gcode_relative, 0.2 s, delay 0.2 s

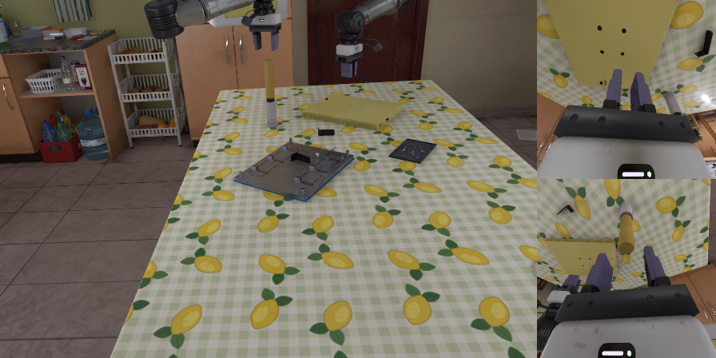R 361 -24 286, 0 0 -100, -64 -77 0, 50. L 389 270 165, 0 0 -100, 54 -84 0, 18. Base. Camera 1803 -428 571, -85 23 -47, 28 96 -6

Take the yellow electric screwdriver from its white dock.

T1 G91 G1 X-2.0 Y2.1 Z-21.6
